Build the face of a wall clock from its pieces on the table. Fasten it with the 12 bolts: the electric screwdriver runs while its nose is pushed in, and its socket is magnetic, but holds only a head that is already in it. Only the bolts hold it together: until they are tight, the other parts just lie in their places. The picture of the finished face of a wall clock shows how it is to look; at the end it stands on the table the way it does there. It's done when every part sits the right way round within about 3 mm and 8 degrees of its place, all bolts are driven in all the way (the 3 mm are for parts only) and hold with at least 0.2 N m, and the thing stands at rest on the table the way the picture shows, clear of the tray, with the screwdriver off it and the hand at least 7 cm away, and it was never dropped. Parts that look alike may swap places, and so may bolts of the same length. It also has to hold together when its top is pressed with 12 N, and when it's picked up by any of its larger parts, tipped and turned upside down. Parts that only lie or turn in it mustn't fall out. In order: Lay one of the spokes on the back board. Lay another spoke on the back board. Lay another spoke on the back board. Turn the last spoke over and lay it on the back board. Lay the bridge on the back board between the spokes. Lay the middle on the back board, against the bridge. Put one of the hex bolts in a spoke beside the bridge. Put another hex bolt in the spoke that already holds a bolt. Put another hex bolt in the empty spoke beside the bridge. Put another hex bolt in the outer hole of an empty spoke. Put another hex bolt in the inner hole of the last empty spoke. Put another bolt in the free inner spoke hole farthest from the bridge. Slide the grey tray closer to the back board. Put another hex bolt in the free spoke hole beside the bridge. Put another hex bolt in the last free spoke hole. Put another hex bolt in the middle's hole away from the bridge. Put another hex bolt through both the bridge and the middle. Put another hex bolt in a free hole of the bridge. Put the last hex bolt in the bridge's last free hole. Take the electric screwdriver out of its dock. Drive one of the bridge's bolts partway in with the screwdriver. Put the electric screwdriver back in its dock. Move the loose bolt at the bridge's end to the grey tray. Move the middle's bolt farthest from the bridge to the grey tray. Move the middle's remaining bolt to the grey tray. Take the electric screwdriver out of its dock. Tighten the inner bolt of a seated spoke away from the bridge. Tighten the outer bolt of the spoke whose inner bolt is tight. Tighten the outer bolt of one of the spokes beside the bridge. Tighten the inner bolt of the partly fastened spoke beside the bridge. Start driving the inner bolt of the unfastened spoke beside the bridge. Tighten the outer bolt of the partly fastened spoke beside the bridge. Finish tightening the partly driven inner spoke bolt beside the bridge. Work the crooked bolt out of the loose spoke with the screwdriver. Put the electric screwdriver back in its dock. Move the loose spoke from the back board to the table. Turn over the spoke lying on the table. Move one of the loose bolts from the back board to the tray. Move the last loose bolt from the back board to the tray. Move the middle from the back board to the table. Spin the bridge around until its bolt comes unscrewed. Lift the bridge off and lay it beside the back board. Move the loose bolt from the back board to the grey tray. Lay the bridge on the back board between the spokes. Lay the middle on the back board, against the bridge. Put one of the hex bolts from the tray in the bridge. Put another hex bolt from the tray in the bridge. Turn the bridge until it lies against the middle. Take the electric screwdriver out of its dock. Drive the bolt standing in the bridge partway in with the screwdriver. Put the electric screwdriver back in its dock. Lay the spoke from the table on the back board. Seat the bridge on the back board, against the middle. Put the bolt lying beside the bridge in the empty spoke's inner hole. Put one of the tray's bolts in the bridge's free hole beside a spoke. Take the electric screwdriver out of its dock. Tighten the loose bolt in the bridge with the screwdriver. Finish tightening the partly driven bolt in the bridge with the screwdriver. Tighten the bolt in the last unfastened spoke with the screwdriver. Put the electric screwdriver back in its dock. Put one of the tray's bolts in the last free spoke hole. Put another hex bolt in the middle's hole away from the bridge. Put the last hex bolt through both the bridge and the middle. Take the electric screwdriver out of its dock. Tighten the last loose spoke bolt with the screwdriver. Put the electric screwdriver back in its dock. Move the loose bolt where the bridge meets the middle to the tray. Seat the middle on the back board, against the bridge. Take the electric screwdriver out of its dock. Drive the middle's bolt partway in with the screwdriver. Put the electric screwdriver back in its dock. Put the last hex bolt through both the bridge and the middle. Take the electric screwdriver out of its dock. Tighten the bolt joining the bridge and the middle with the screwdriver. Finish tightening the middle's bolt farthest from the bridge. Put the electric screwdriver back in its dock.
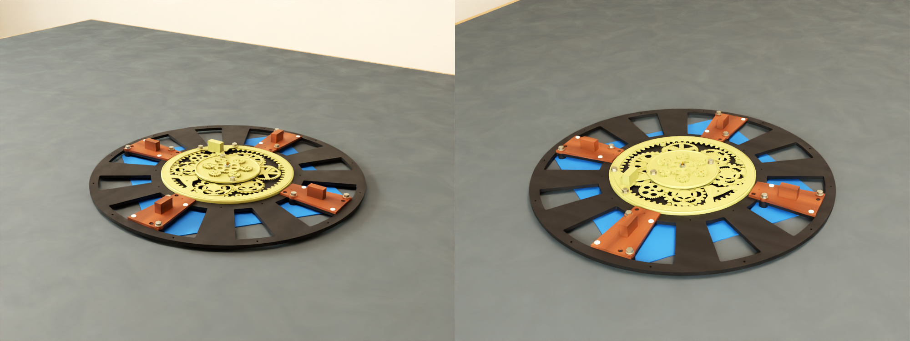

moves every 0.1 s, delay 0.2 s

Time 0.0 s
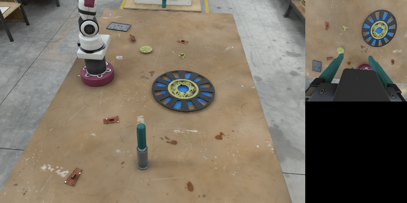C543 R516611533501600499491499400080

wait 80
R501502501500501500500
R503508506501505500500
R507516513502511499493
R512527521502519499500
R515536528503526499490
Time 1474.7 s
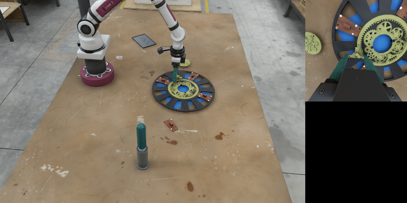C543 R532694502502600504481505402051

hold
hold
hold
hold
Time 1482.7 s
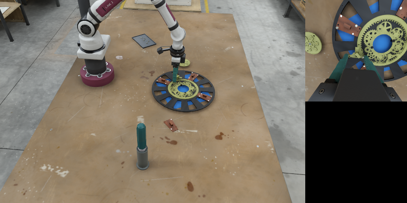C543 R532694502503600504481505402051

R499501500500500500509
hold
R500501499
hold
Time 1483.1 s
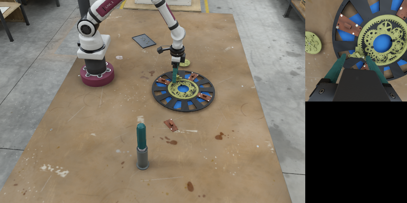C543 R532694502502600503481503402064

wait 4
R500499500
R500496500
R500493500
R500490499
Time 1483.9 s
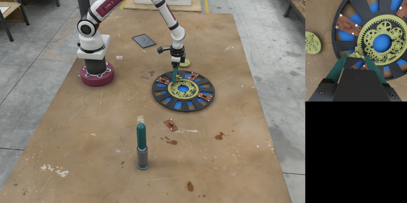C543 R532694502502600503481503402060

R500487500
R500485500
R500488500
R500492500
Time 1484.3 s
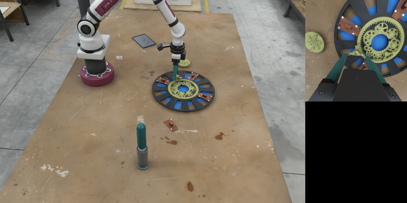C543 R532689502502600503481504402060

R500496500
hold
hold
hold
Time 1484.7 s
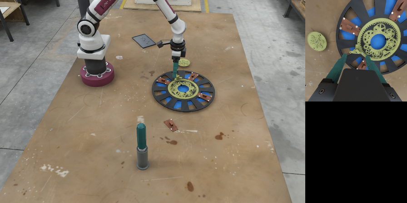C543 R532686502502600503481504402060

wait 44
R498500502499496502500
R496500503498491504494
R493501506495482507500
R490501507492474511495
R489500506489469514500
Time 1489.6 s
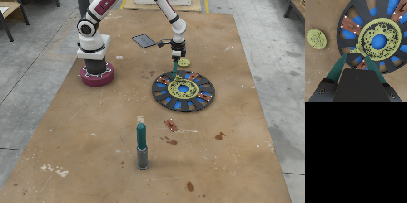C543 R531686503500600502487502401055

R491500503488468514495
R494500501486468514500
R498500499485469514496
R502499498484469514500
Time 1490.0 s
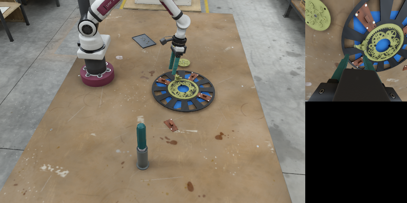C543 R527686505485598484529489405045

R505499498483469513495
R510500500482470512500
R515500502480471511493
R519499506479471510500
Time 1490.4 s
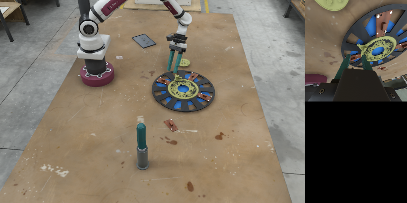C543 R528686505481587454571480432036

R521498510478471509500
R520501512480476507500
R516505511484482505500
R510507507490489502500
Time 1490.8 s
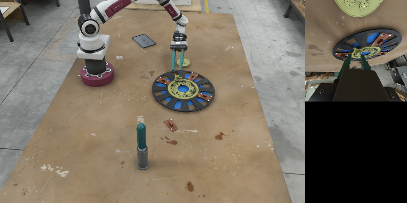C543 R535686508495566425594478474029

R505508503
R501506501499498500500
hold
hold
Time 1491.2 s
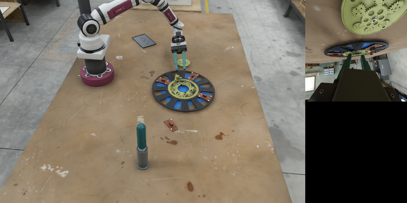C543 R540688512506553415598480494029

hold
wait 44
R500501500
R500503500
R500505500
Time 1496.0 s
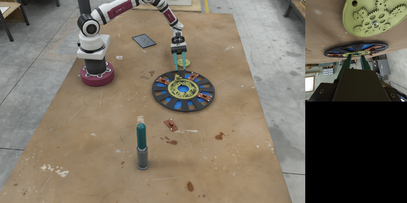C543 R540689512507553415598480495029

R500508501501501500500
R500509501
R500508500500500499500
R500506500
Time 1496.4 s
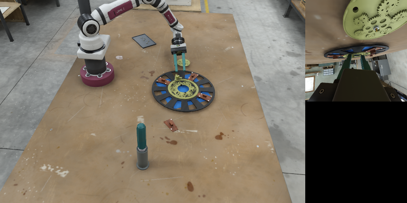C543 R540691512506553416598480495029

R500504500
R500502500
R500501500
hold
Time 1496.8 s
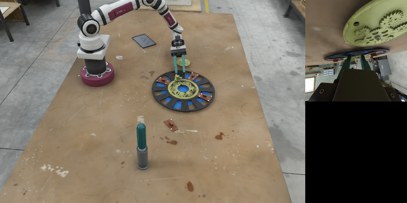C543 R540694512507553416598479495029

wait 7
R500502500
R500503500
hold
R500501500
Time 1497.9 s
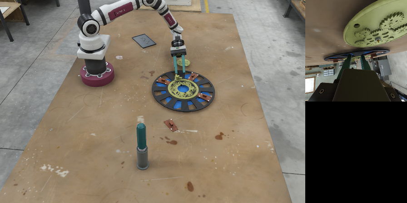C543 R540694512507553416598479495029

R500501500
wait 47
R500500499
R500500498
R500500497
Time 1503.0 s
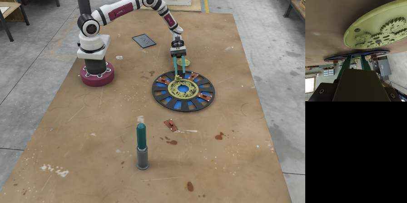C543 R540695512507553416598479495029

hold
R500500498
R500500498
R500501498
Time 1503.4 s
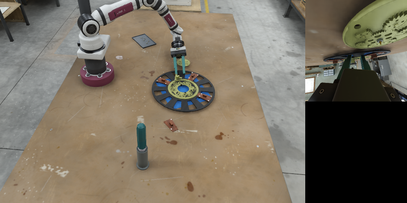C543 R540695511507553416598479495029

R500501498
hold
R500500499
hold
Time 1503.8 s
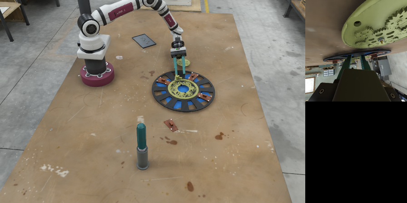C543 R540695510507553416598479495029

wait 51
R500501499500500501500
R500501499500500502500
R500502500501500502500
R500502500501500502500
hold
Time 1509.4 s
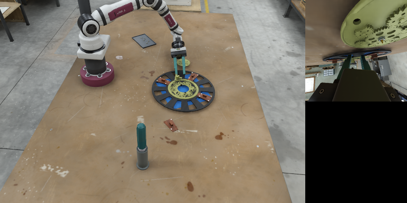C543 R540695510506553415598480495029

hold
hold
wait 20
R500502499500500502500
hold
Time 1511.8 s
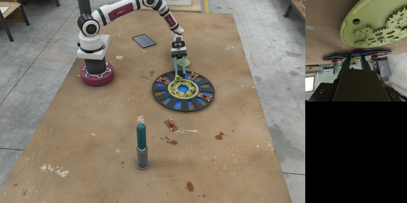C543 R540695510505554416598482495029

R500502499501500502500
R499502499501500502500
hold
hold
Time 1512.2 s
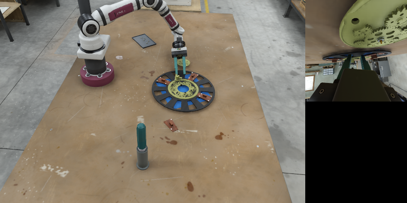C543 R540695510505553416598483495029

hold
hold
hold
hold
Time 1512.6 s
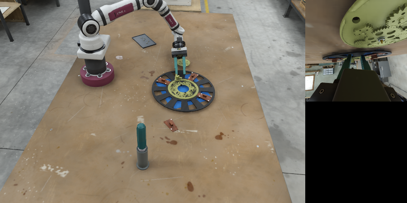C543 R540695510504554416599484495029

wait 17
R500502500501500502500
R500502500501500503500
hold
R499503500500500502500
hold
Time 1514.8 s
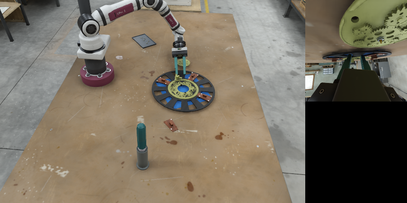C543 R540695510503554416599486495029

hold
R499503499
hold
hold
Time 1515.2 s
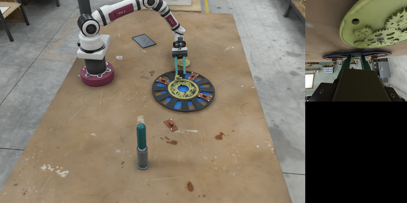C543 R540695510503553415599486495029

hold
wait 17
R499503499501500502500
hold
R499503499501500503500
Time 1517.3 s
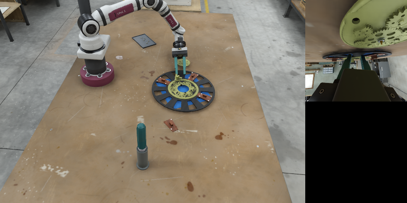C543 R540695510503553415599486495029

hold
hold
R499503499
hold
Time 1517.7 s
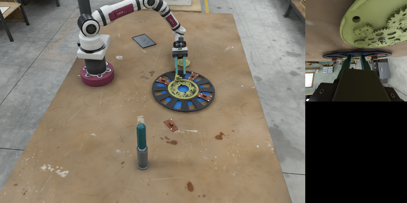C543 R540695510502554416599489495029

hold
hold
hold
hold
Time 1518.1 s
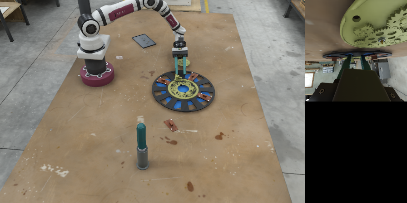C543 R540695510502554416599489495029

hold
hold
hold
hold
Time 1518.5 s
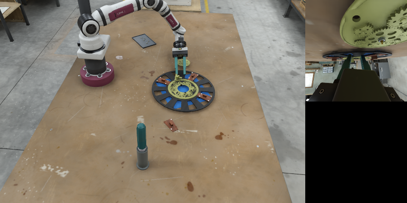C543 R540695510502554416599489495029

hold
hold
hold
hold
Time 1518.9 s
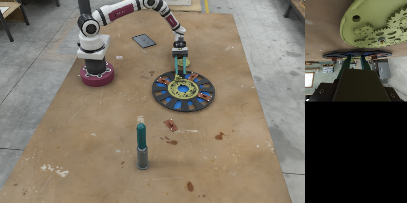C543 R540695510502554416599489495029

hold
hold
hold
hold
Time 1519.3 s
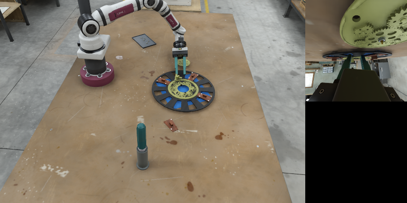C543 R540695510502554416599489495029

hold
hold
hold
R499503499501500502500
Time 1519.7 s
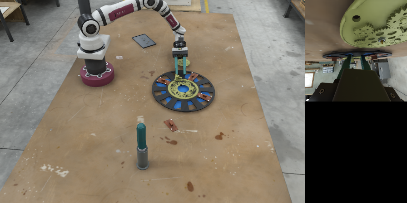C543 R540695510502554416599489495029

R499503499501500503500
R499503499501500503500
hold
R499503499501500502500
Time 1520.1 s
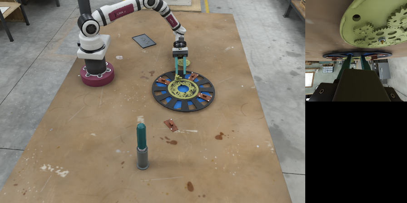C543 R540695510501554416599490495029

hold
hold
hold
hold
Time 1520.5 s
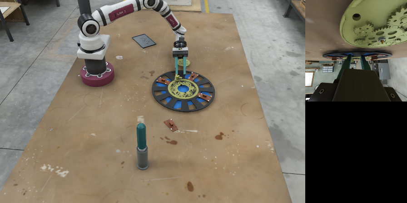C543 R540695510500554416599491495029

hold
hold
hold
hold
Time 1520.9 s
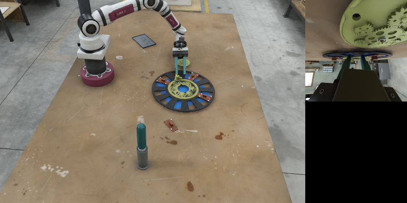C543 R540695510501554416599491495029

hold
hold
hold
hold
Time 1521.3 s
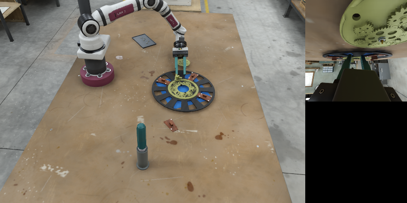C543 R540695510500554416599491495029

hold
hold
hold
hold
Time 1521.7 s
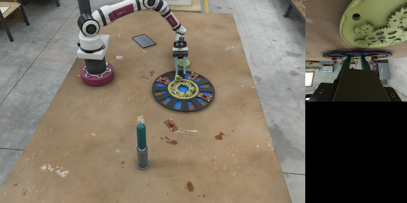C543 R540695510500554416599491495029

hold
hold
hold
hold
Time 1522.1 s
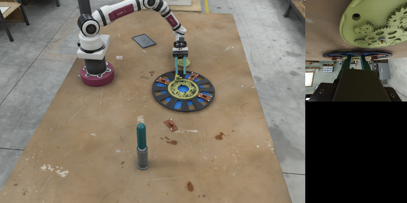C543 R540695510500554416599491495029

hold
R499503499501500503500
hold
R498502500501500504500
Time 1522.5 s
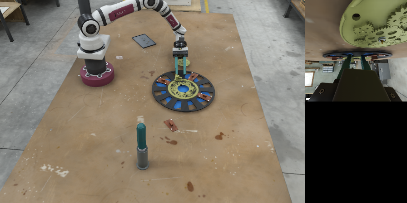C543 R540695510500554416599491495029

hold
hold
hold
hold
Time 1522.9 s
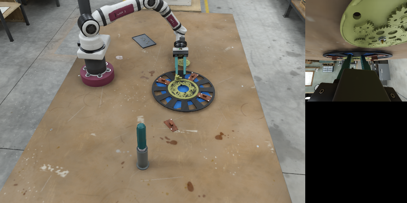C543 R540695510500554416600493495029

hold
hold
hold
hold
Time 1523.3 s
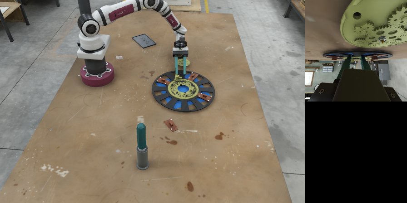C543 R540695510500554416600493495029

hold
hold
hold
hold
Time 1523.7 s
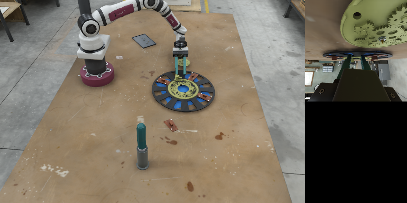C543 R540695510500554416600492495029

hold
hold
hold
hold
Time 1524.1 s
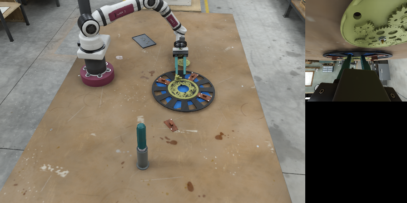C543 R540695510500554416600492495029

hold
hold
hold
hold
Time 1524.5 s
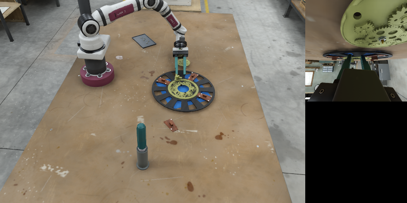C543 R540695510500554416600492495029

hold
hold
hold
hold
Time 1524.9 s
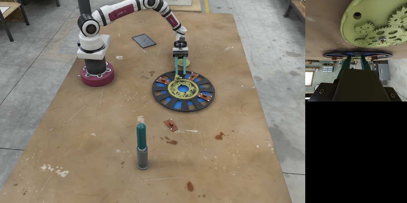C543 R540695510500554416600492495029

hold
hold
hold
hold
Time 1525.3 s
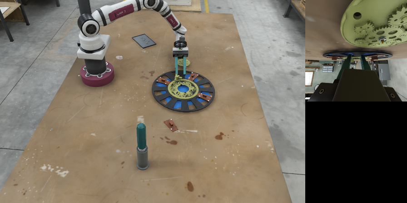C543 R540695510500554416600492495029

hold
hold
hold
hold
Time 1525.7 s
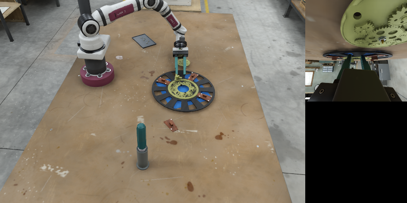C543 R540695510500554416600493495029

hold
hold
hold
hold
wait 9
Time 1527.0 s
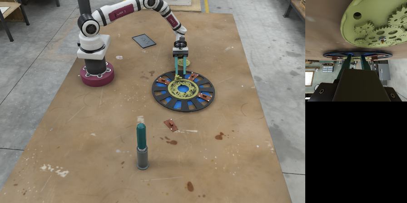C543 R540695510500554416600493495029

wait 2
R499502499501500504500
R499502499501500505500
R499503499
R499503499500500504500
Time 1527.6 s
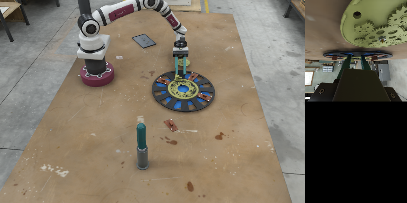C543 R540695510499555416600494495029

hold
hold
R499503499501500504500
hold
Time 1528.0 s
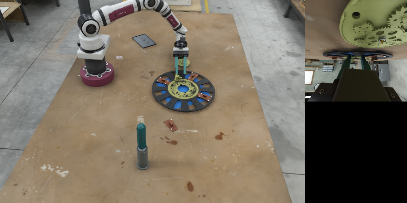C543 R540695510498554416600494494029

hold
hold
hold
hold
